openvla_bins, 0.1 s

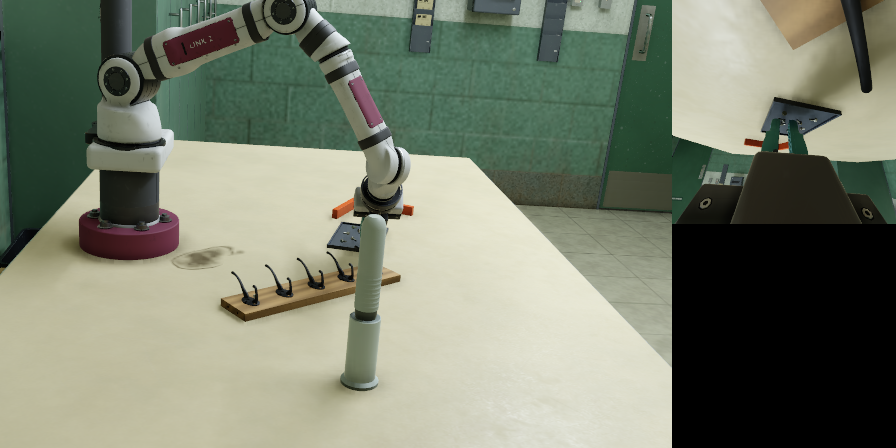R 63 20 1472, -8 45 89, -100 -7 -5, 11. Camera 1252, 8 -95 -31

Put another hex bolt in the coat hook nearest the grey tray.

128 130 128 128 128 128 36
